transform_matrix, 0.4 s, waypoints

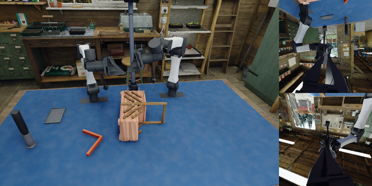R 274 -93 320, 27 96 12, -92 29 -25, 1. L 279 -57 333, -20 -93 -30, 93 -28 25, 15. Camera 1113 -134 744, -82 14 -55, 15 99 2
right matrix: 0.277 -0.923 0.266 0.274 0.043 0.288 0.957 -0.093 -0.960 -0.254 0.119 0.320; gripper: 0.001
left matrix: 0.320 0.926 -0.199 0.279 0.231 -0.280 -0.932 -0.057 -0.919 0.252 -0.304 0.333; gripper: 0.015

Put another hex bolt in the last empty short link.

right matrix: 0.281 -0.926 0.253 0.272 0.050 0.277 0.960 -0.092 -0.958 -0.257 0.124 0.322; gripper: 0.000
left matrix: 0.320 0.926 -0.200 0.279 0.232 -0.281 -0.931 -0.057 -0.919 0.251 -0.305 0.333
